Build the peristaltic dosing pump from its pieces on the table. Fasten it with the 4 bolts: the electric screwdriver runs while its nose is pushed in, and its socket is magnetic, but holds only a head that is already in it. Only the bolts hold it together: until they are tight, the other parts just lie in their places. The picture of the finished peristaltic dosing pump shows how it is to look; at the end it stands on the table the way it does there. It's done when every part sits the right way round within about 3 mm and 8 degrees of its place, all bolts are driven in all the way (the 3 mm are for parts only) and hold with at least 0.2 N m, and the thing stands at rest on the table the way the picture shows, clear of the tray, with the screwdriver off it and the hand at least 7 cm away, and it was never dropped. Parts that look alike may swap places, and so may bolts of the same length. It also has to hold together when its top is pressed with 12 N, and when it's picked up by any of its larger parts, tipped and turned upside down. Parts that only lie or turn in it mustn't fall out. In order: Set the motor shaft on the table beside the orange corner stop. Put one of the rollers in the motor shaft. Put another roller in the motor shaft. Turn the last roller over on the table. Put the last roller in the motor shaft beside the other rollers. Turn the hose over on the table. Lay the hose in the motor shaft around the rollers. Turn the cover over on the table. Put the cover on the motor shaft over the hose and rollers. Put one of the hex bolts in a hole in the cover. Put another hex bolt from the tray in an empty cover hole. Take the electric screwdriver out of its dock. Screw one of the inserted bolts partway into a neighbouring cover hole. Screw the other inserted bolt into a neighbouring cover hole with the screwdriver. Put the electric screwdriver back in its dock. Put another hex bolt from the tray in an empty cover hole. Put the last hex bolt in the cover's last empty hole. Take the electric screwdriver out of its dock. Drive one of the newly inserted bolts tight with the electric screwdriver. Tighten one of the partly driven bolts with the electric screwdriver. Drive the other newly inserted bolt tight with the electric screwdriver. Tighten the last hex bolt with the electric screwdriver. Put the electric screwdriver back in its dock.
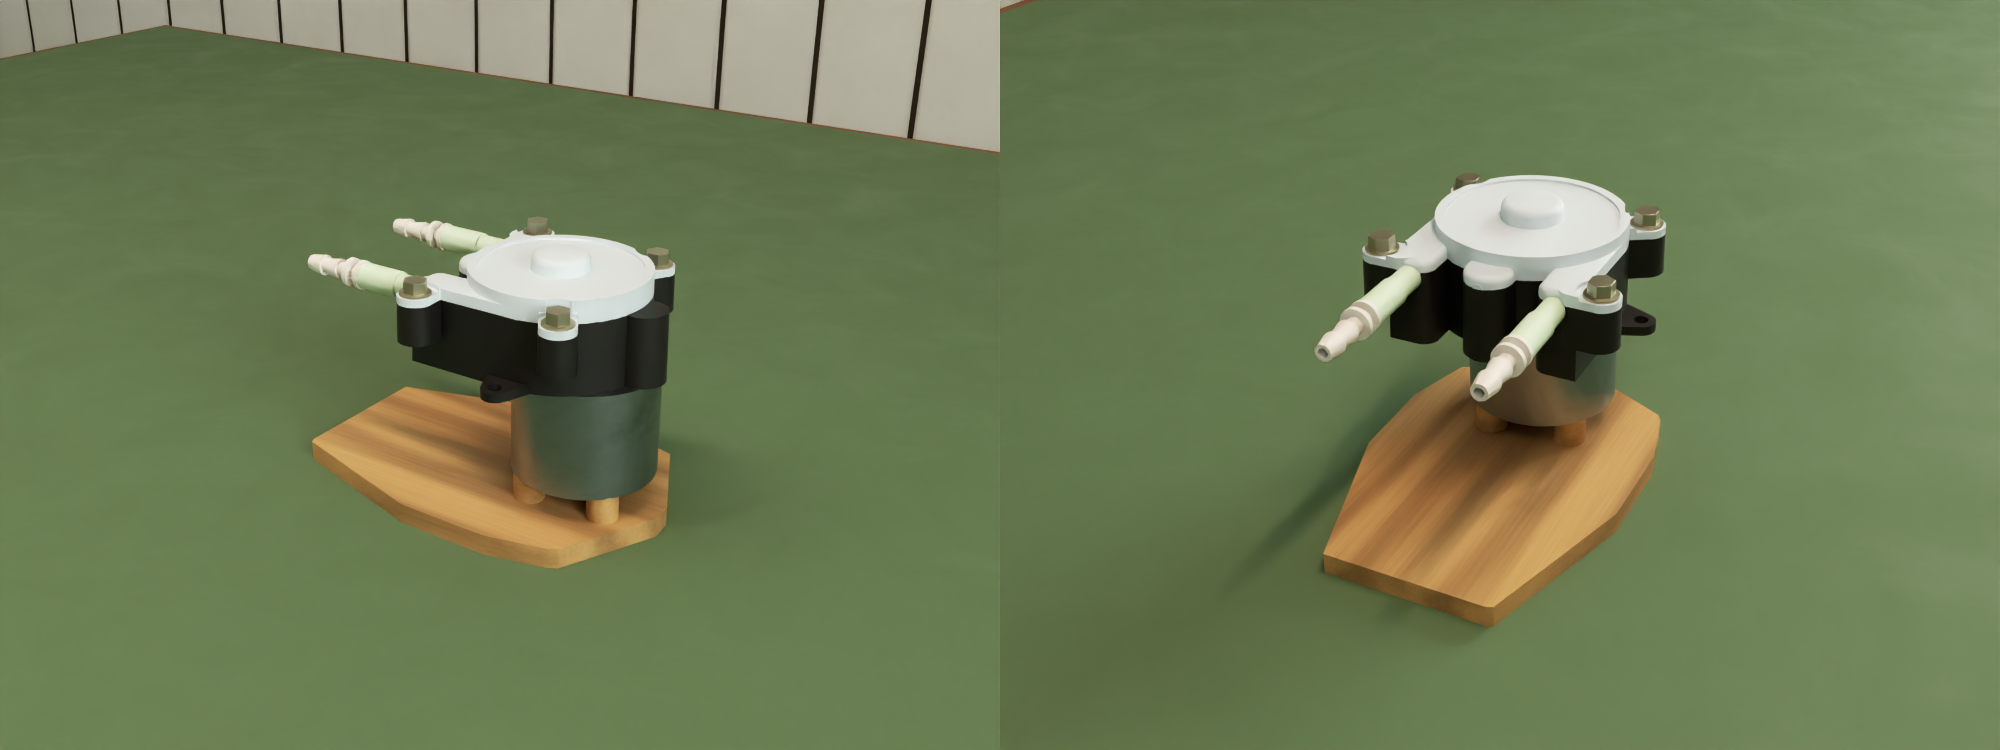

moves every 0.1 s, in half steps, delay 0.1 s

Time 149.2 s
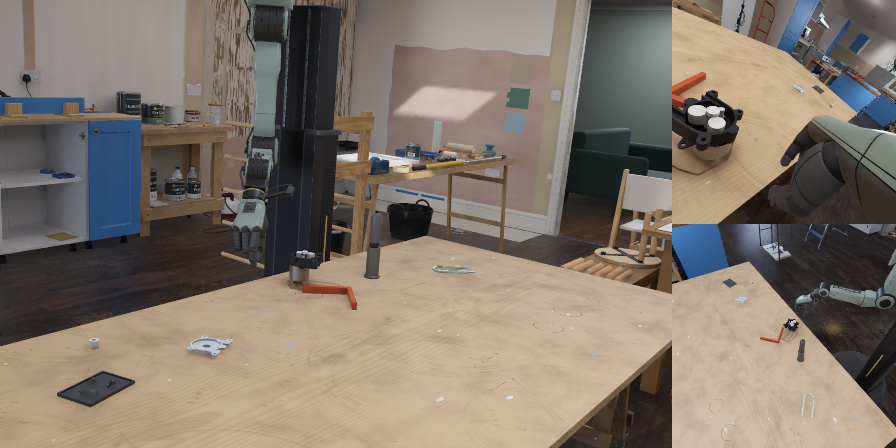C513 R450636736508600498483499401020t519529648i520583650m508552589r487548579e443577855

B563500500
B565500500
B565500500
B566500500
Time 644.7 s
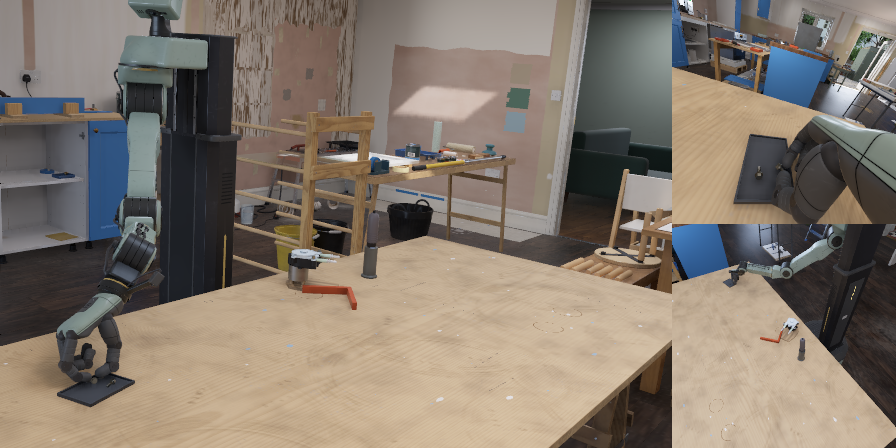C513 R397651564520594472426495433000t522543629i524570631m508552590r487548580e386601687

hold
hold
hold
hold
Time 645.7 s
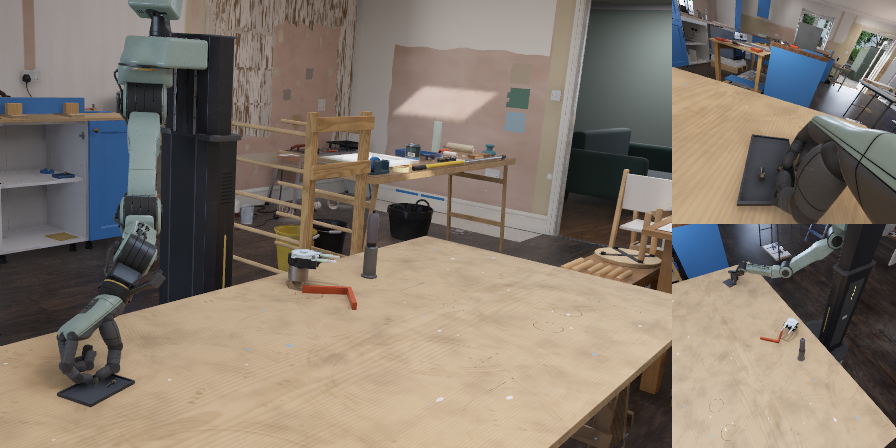C513 R398651564520594472426495433000t522543629i524570630m508552590r487548580e386600686

hold
R500500500
hold
hold
hold
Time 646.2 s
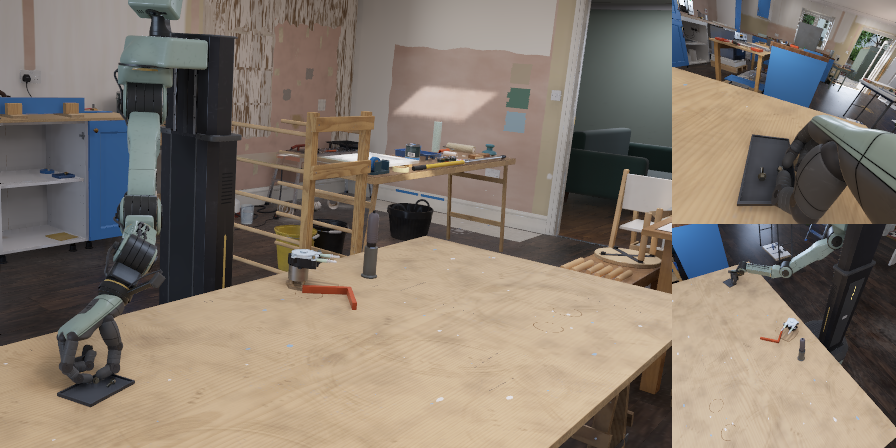C513 R398652564520594472426495433000t522543628i524570630m508552590r487548580e386600686

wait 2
Rt499502500i500498500
Rt500504500i501495500
Rt500504500
Rt500504500i500495500
Rt500504500i500496500
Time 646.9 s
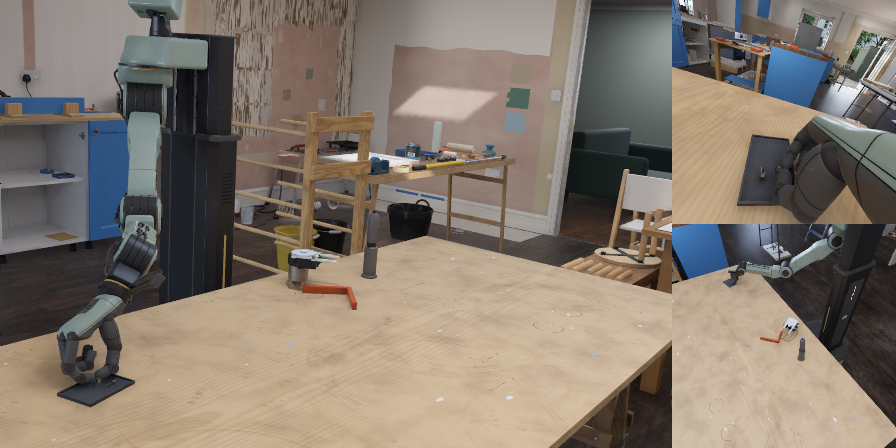C513 R398651564520594472426495433000t523547628i525566631m508552590r487548580e386600686

Rt500499500i500499500
Rt500501499i500498498m500500499r500500499
Rt500503497i501496496m500500496r500500497
Rt500505497i501495497r500500496
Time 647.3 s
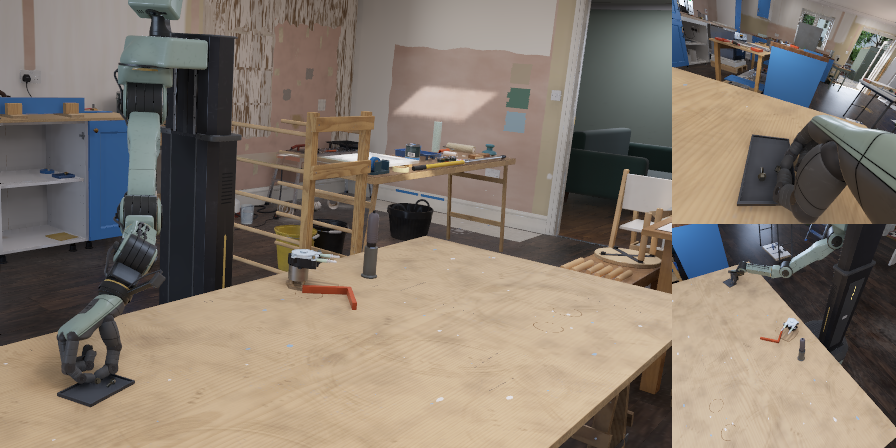C513 R398652563520594472426495433000t522547629i525565631m508552589r487548579e386600686

Rm500500496
Rm500500496r500500497
Rt501505498m500500496r500500497
Rm500500496r500500497
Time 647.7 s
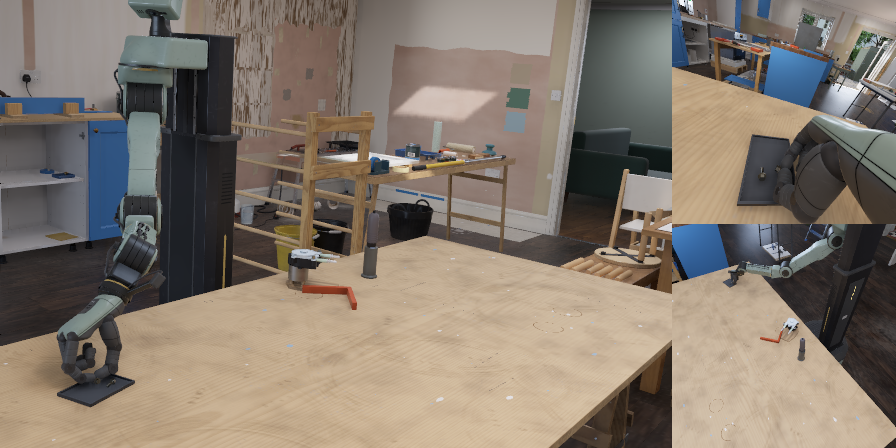C513 R398652564520594472426495433000t522547628i525565631m508552584r487548575e386600686

Rm500500496r500501497
Rm500500496r500501497
Rm500500496r500501497
Rm500501497r500501497
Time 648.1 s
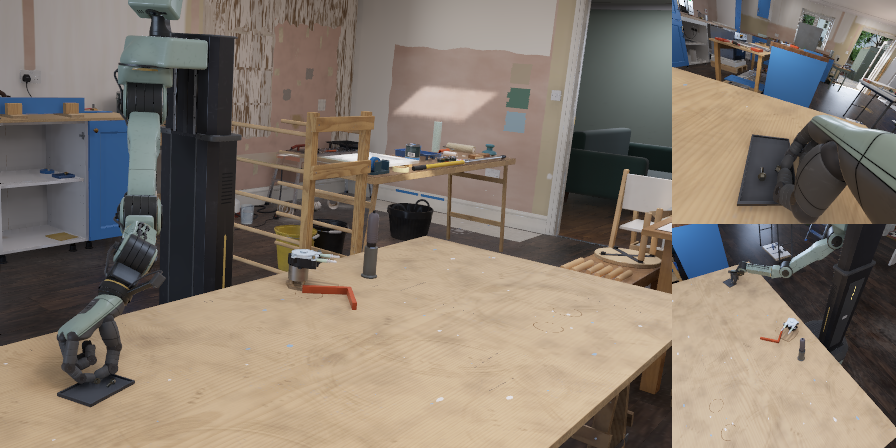C513 R398652564520594472426495433000t522547628i525565631m508553579r487549571e386600686

hold
Rm500501499r500501498
R500494500r500502499
R500488500
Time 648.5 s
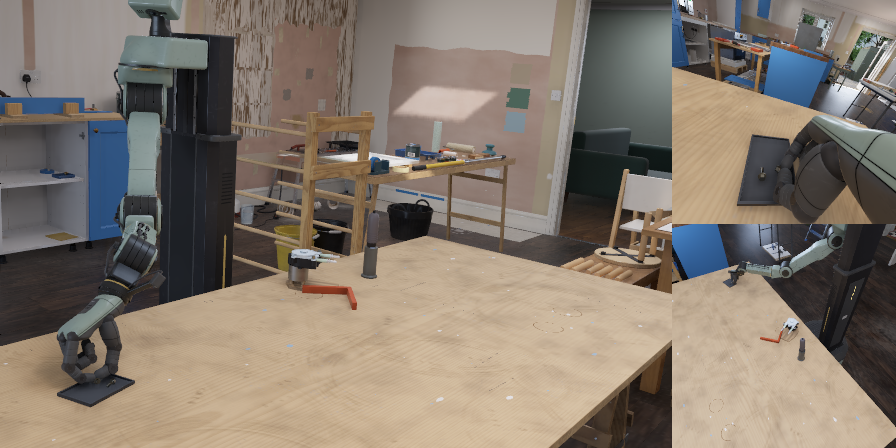C513 R398651564520594472426495433000t522547628i525565631m508554576r487550568e386600686

R500486500i501494497
R500488500
R500492500
hold
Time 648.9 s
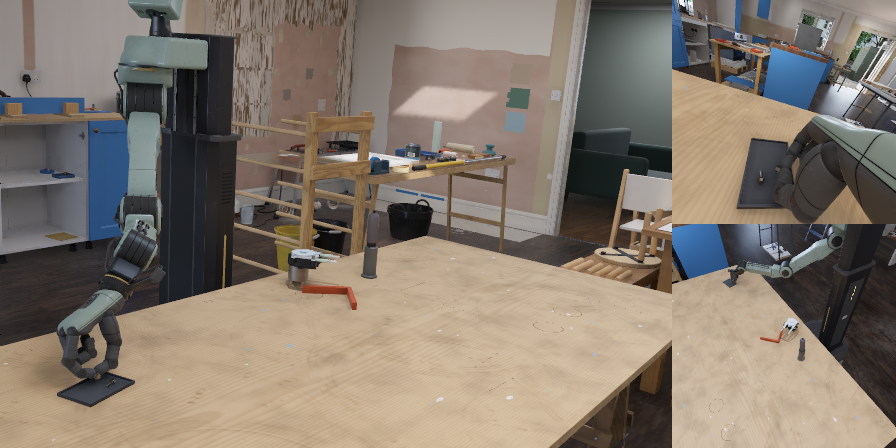C513 R398649563520594472426495433000t522547628i525565631m508554576r487552568e386600686

hold
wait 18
R504492508501498498500
R509480516501494496500
R515480533500490494500
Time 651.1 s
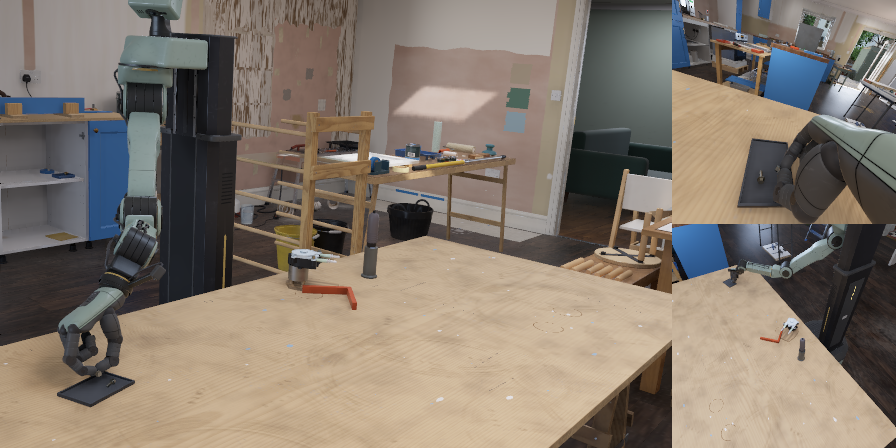C513 R399648565521594472427496432000t522547628i525565631m508554576r487552568e386601687

R524484551500484489500
R532492569501480485500
R538490580501478485500
R542490584502476484500t500505498
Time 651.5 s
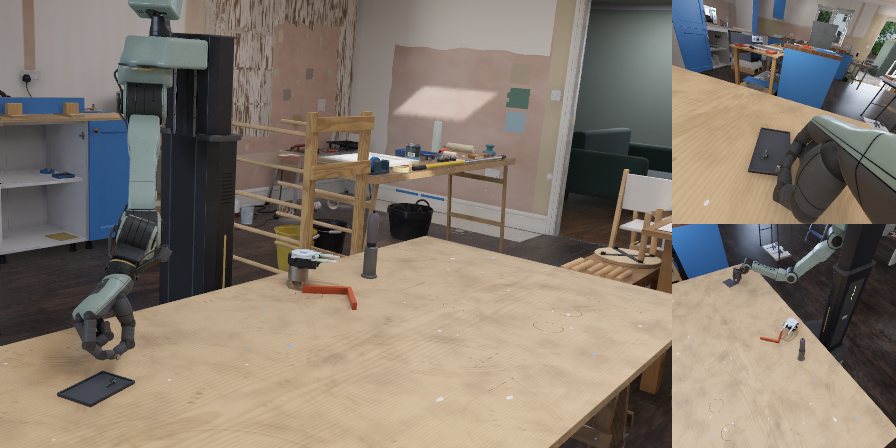C513 R405644577532592475435502424000t522547628i525565631m508554576r487552568e384611696

R544490582502474484500
R542490582504474484500
R542490582504476482500
R540492581503476482500
